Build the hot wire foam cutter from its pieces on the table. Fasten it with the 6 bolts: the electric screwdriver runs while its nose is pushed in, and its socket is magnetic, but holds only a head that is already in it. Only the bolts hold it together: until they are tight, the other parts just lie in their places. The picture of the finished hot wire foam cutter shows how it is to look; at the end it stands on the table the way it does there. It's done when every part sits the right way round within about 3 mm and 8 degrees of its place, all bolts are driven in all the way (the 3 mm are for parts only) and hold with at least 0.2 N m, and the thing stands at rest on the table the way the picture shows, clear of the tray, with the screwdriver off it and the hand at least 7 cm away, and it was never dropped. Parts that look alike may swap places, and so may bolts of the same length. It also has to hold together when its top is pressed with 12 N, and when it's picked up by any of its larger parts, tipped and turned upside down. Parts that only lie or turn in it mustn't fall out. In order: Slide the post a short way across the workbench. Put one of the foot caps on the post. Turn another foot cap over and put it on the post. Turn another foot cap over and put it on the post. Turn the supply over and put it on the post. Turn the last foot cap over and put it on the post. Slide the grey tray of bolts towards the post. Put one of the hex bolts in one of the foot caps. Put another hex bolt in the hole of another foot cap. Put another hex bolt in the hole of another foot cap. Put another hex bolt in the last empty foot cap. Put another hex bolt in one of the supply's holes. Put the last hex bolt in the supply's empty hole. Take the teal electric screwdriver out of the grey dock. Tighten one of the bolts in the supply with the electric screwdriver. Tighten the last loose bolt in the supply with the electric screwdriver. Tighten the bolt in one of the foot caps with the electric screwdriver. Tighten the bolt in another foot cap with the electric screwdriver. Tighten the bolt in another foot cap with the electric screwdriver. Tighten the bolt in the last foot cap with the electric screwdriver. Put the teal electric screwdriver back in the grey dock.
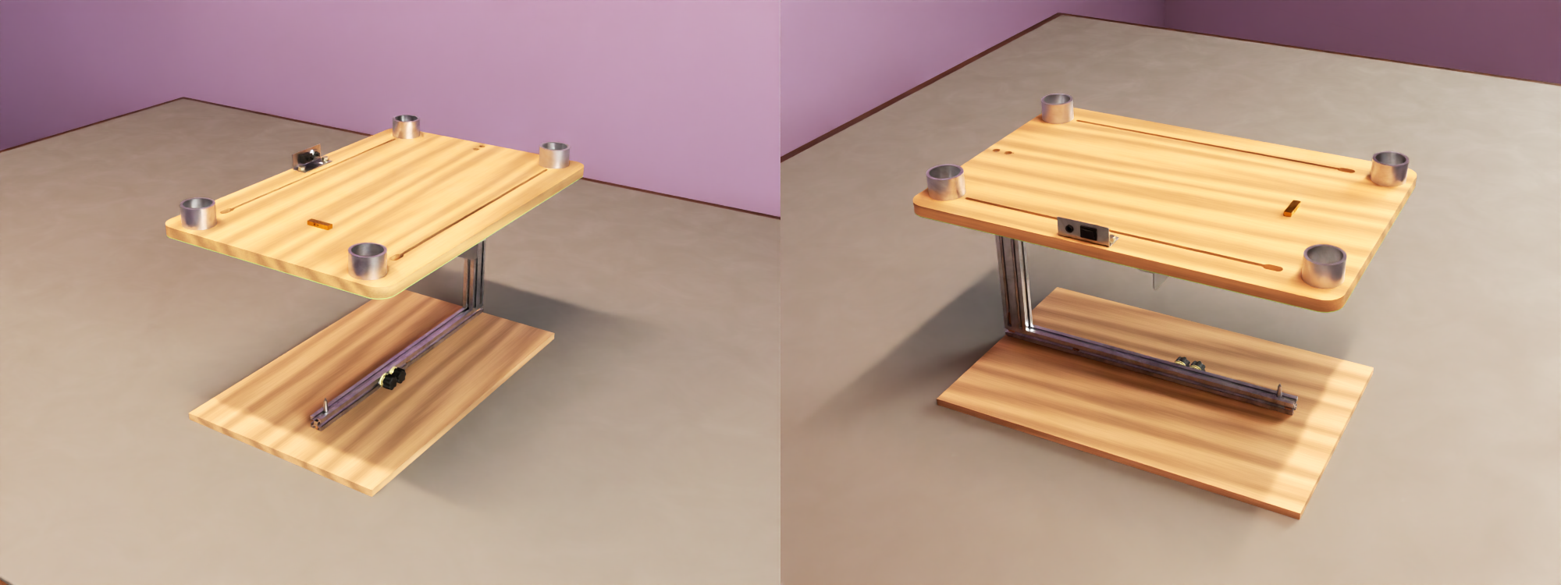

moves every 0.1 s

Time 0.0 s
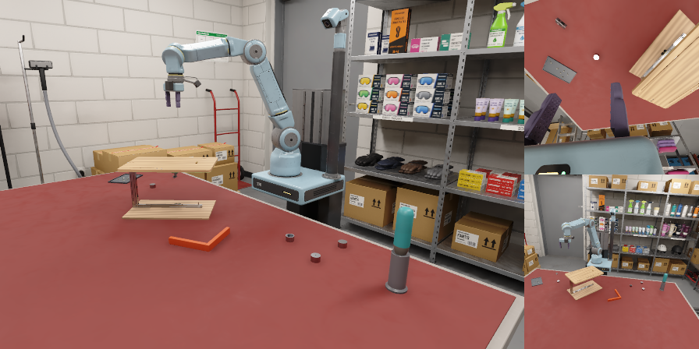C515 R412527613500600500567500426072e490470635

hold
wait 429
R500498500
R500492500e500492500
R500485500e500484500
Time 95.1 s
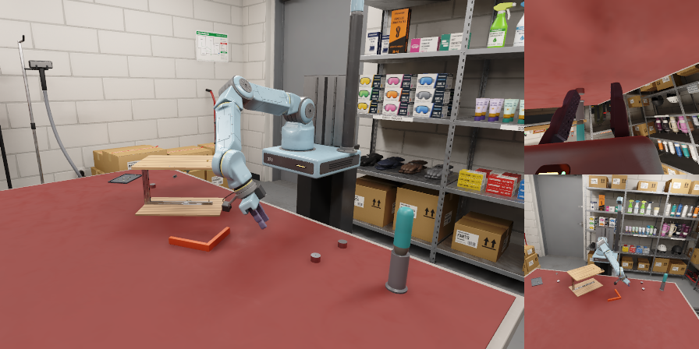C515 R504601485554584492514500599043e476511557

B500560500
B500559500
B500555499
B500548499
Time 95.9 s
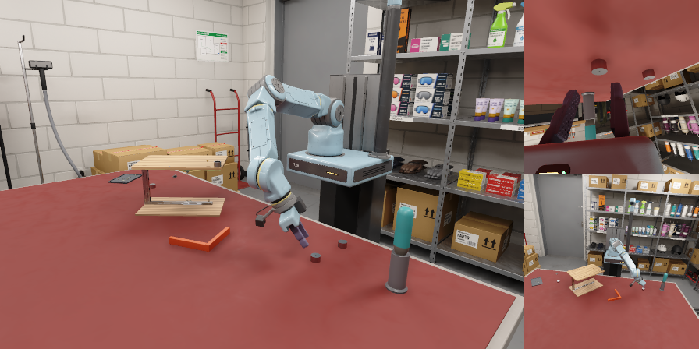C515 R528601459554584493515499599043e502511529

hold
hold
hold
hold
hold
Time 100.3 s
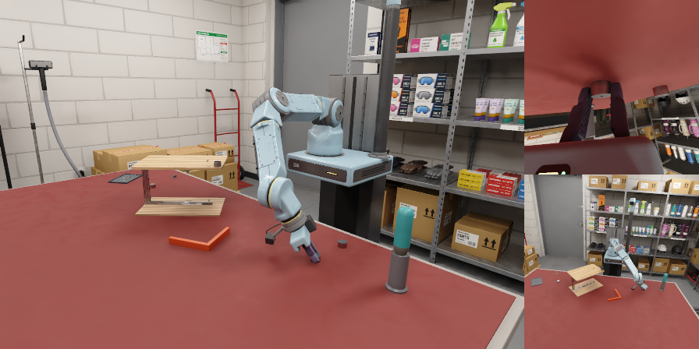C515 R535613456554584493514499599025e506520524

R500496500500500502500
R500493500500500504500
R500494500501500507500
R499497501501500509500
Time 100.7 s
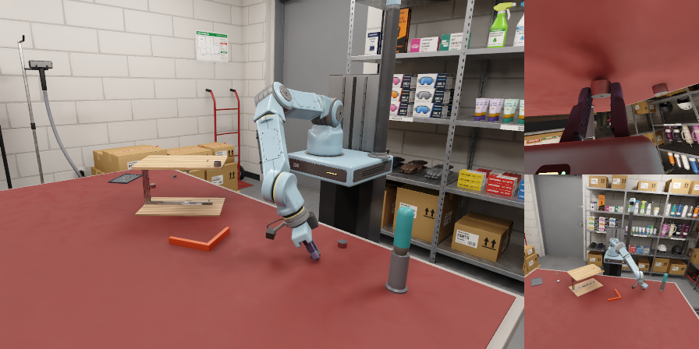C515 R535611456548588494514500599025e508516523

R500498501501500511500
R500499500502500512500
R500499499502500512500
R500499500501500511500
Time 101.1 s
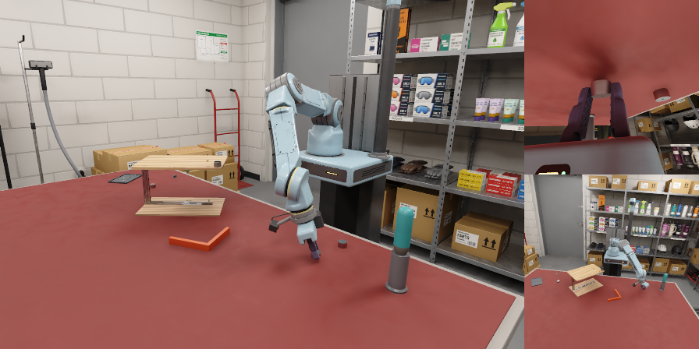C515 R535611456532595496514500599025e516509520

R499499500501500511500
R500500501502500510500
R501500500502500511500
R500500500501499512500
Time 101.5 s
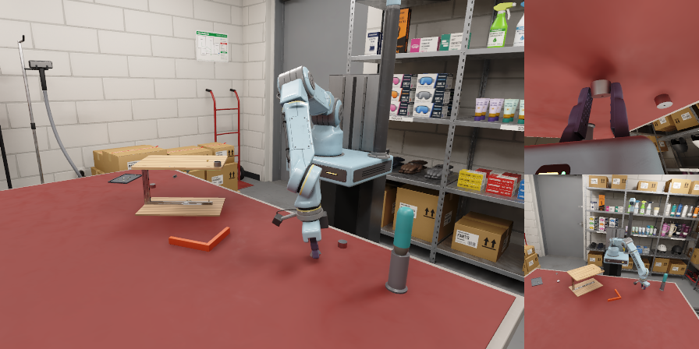C515 R535611457519598498514499599025e524504516

R500500500501499514500
R499500501502500516500
R500500500502500517500
R500500499502500517500
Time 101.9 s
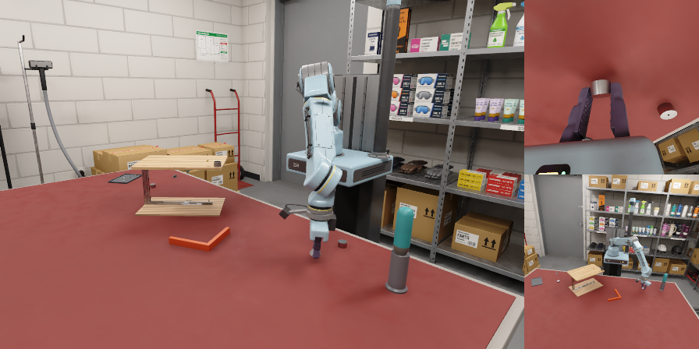C515 R534610456493600501514500599025e539500512

R500501500502500516500
R500501500502500516500
R500501500502500517500
R500500500502500517500
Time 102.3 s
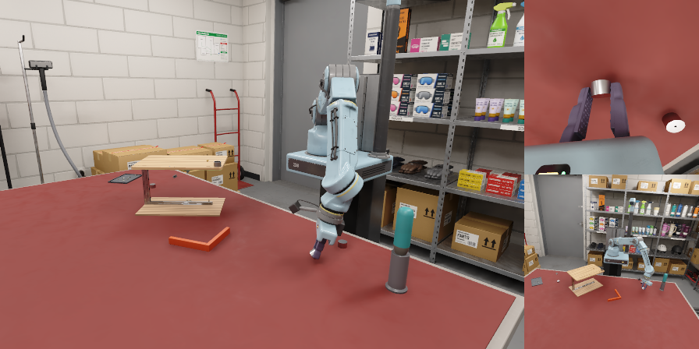C515 R534611456469595504514500599025e556501509

R500500500503500516500
R499500500503500516500
R500500500502500517500
R500500500502500517500
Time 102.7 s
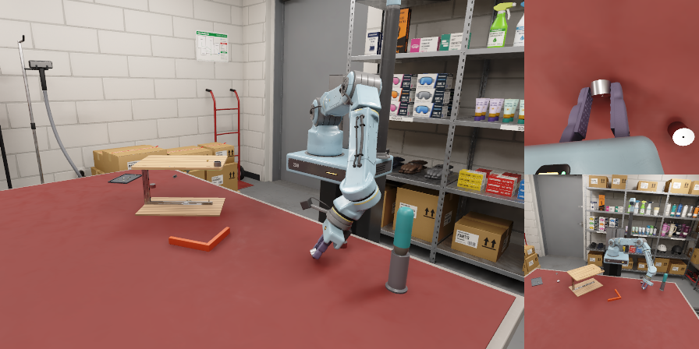C515 R534610456450586508515500599025e571506507

R500500500502500517500
R499501500502500516500
R500500500502499516500
R500500500502499516500
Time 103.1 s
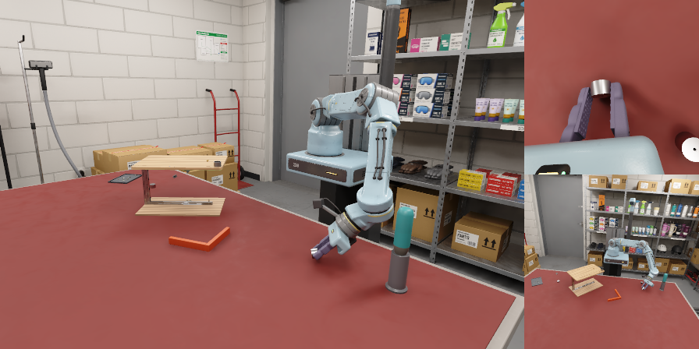C515 R534610456431571510514500599025e583515506

R501500500502500513500
R501501500501500511500
R500502500501500510500
R500503500501500508500
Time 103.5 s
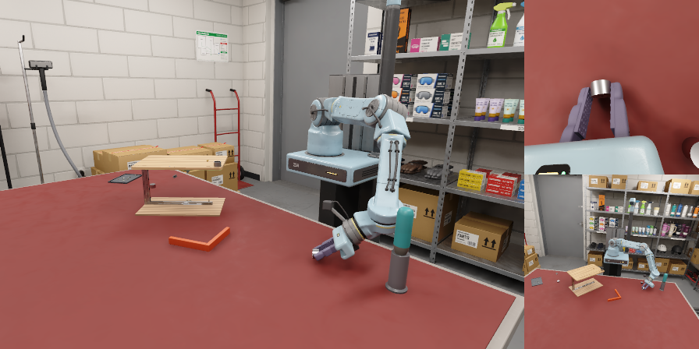C515 R534611456419558511514500599025e590524507

R500504500501500505500
R500504500500500502514
R501503501500500500500
R500502501500500500508
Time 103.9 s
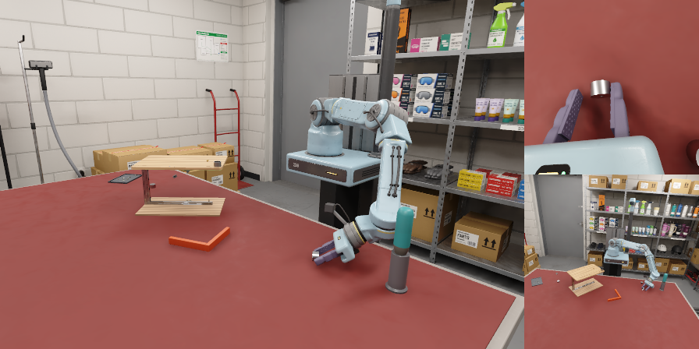C515 R534612456417554512514500599039e592527507

hold
hold
R500499502500500498500
R500499504500500497500
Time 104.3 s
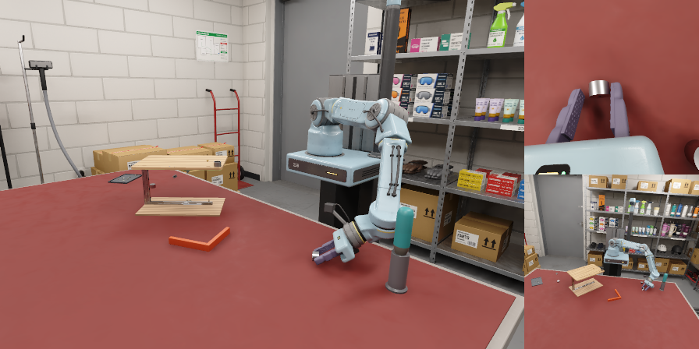C515 R534612457417555512514500599037e592527507

R500499503500500496500
R500499500499500494500
R499499500499500492500
R499500500499500490500
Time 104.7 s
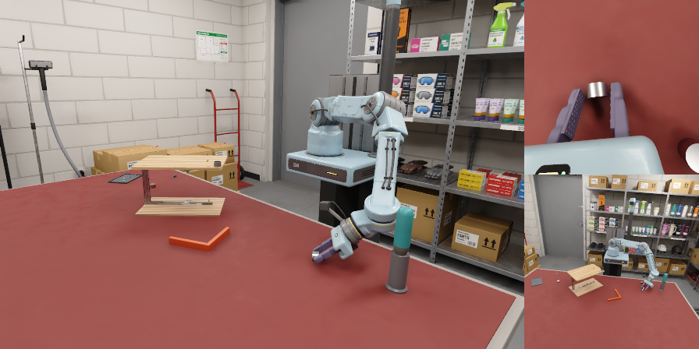C515 R534612458423563511514500599037e589522507

R499500500498500487500
R500501500498500484500
R500500501498500483500
R499500500498500484500
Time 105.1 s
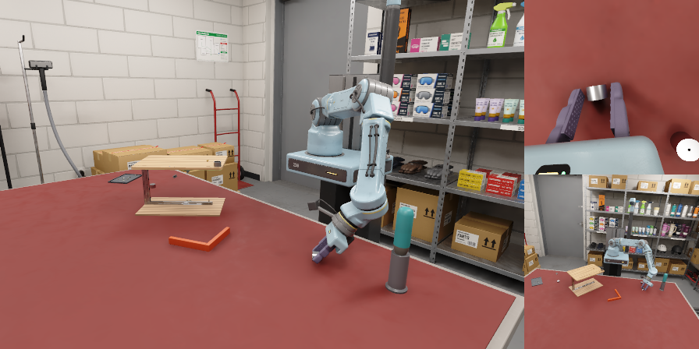C515 R534612458440579508514500599037e579512506

R499500500498500484500
R500501500498501484500
R500500500498501484500
R500500500498500484500
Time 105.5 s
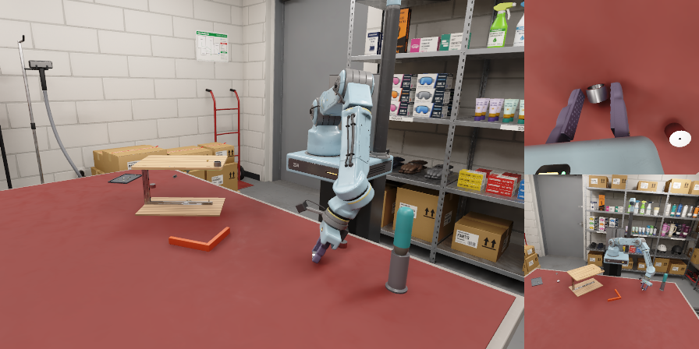C515 R534612458460592506514500599037e566505507

R499500500498500483500
R500500500498500483500
R500501500498500484500
R500501500498500484500
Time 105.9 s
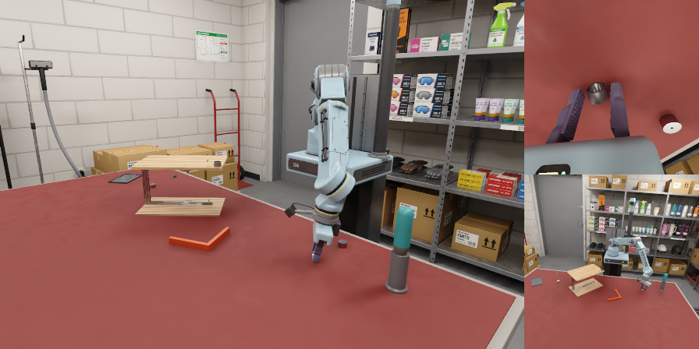C515 R534613458483599503514500599037e549501509

R500501500498500484500
R499500500498500484500
R500501501498500484500
R500501501498500484500
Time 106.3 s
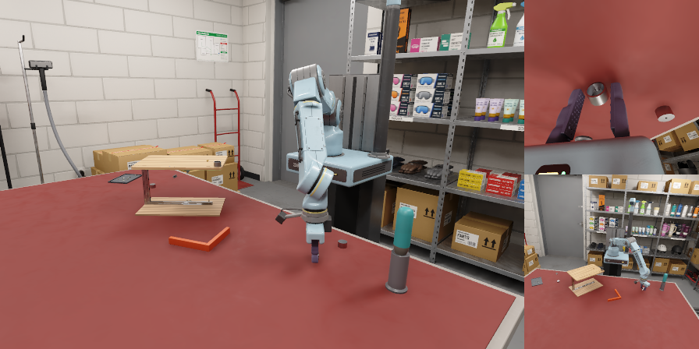C515 R534613458504600500514500599037e532502514

R500501500499501484500
R500501500499501484500
R500501500498500484500
R500501501498500484500
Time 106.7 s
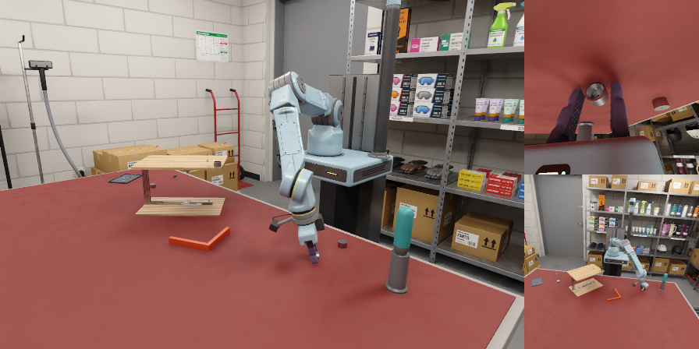C515 R534613458530595496514500599037e518508519

R500501500498500486500
R500501500499500490500
hold
R500500500500500498500
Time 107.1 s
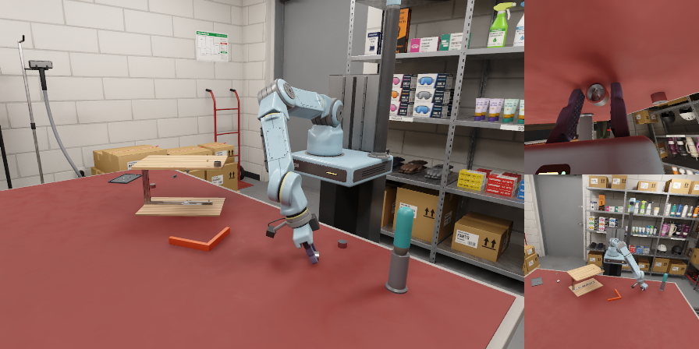C515 R534613458541591495514499599037e510514522

hold
hold
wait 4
R500500499500500500496
R500501497
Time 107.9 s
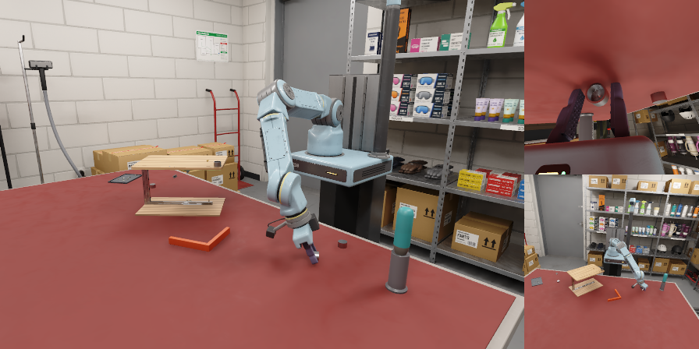C515 R534613457542591495514499599033e510514522

R500501496500500500492
hold
hold
R500500500500500500493
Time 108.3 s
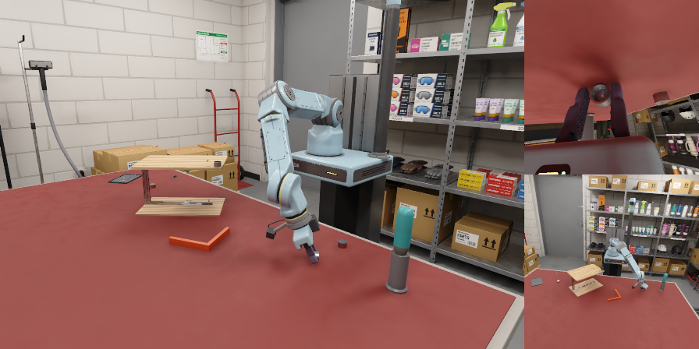C515 R534613457542591495514499599029e510515522

hold
hold
hold
R500500500499500500496
hold
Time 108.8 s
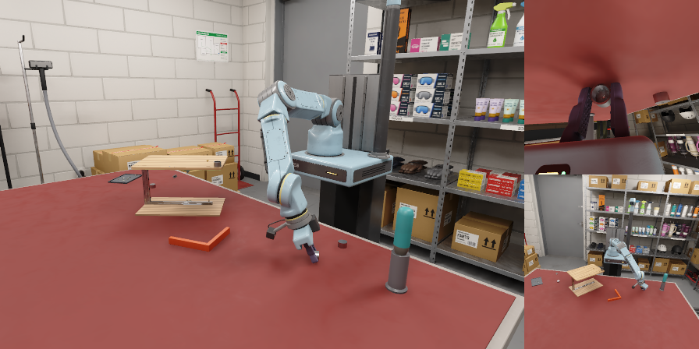C515 R534614457542591495514499599025e510515522

hold
hold
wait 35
R499497500
R499491500
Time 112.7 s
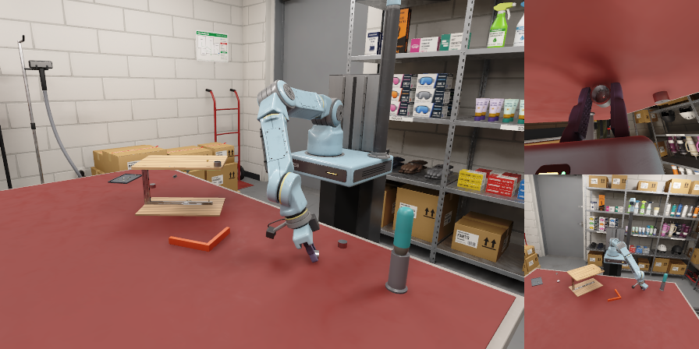C515 R534613457542591494514500599025e510514522

R499484502501501500500
R498478506501502500500
R495475513503506498500
R491474522505513497500
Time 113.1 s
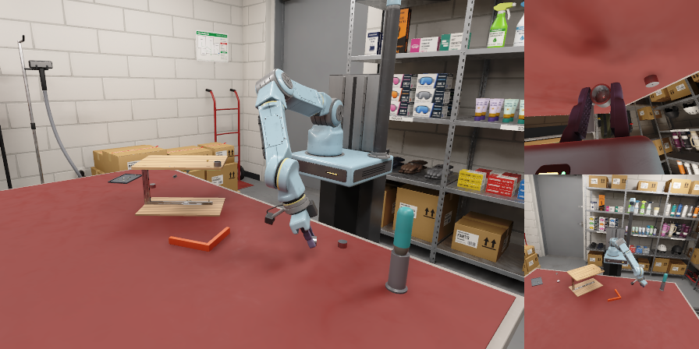C515 R532603461543590494521496598025e508506525

R487476529508519495500
R484478533510524494500e485469525
R484481533511527493500
R486483532512528492500
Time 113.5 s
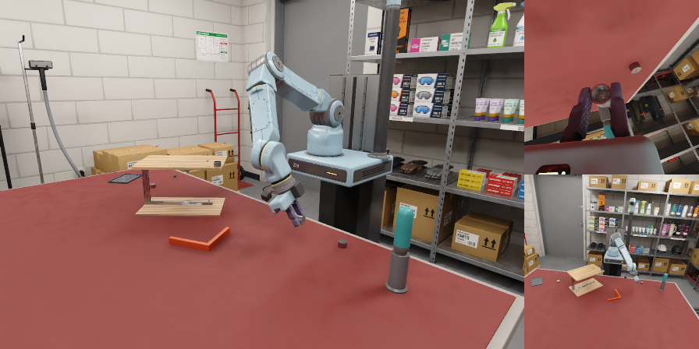C515 R527595473547588490550482585025e502493536

R487484530512528492500
R487485528512528492500
R487485527512527491500
R486486526512527491500
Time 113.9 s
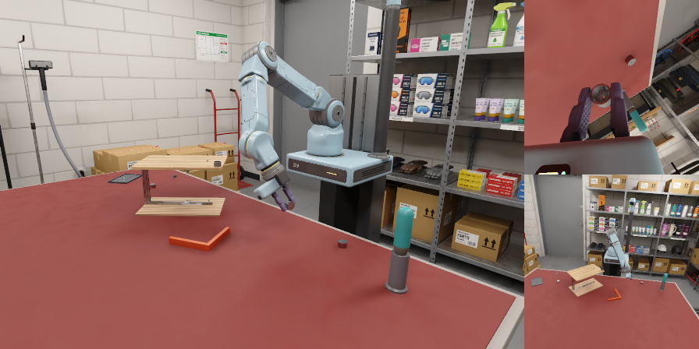C515 R521587487554583483578459548025e497484547

R486487527512527490500
R487488527512527490500
R486488527512527490500
R485488526511527489500
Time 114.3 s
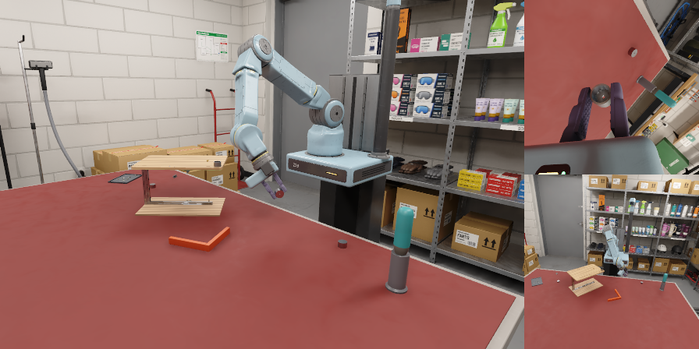C515 R515582499557578474581442505025e493477559

R484489526511526488500
R484490525511526488500
R484489524511526488500e497488522
R484489524511526487500
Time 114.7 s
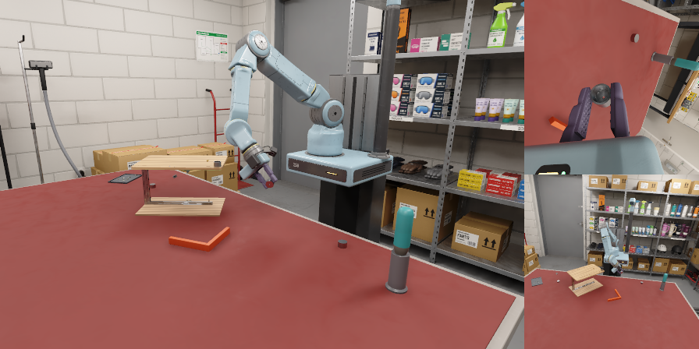C515 R508577510558572463563431464025e491472570

R483490523511526486500
R483491524510526486500
R483490524510526485500
R482489524510526485500
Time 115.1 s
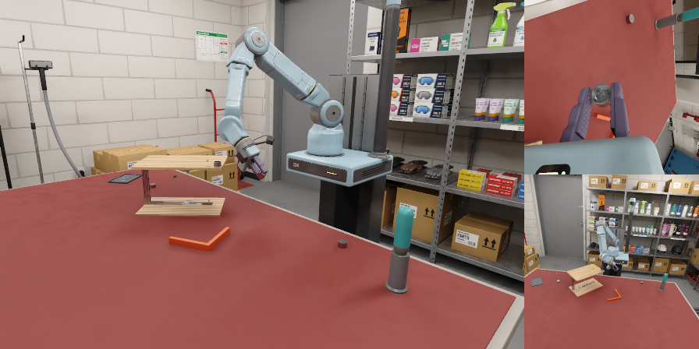C515 R501572520556566450526429435025e490468580

R481490523509525484500
R480490524508524484500
R479491525508525483500
R479492525508525482500
